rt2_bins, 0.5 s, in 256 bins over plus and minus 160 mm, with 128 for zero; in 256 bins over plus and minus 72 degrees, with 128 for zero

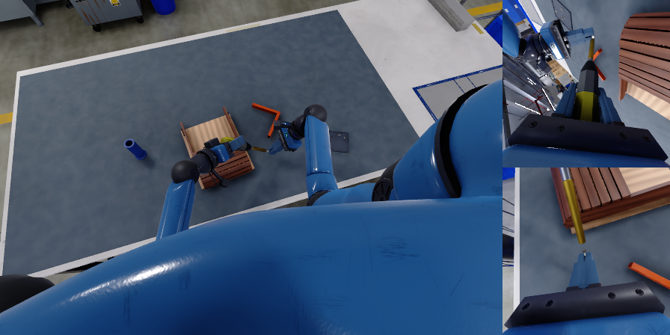R 442 -210 60, -1 58 -81, 100 0 -1, 2. L 451 -69 190, 50 -73 -47, 35 66 -66, 38. Base. Camera 85 -16 880, 35 -10 -93, -28 -96 0

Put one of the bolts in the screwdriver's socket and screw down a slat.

0 127 127 129 128 128 128 254 129 120 119 128 128 128 179 128 128 128
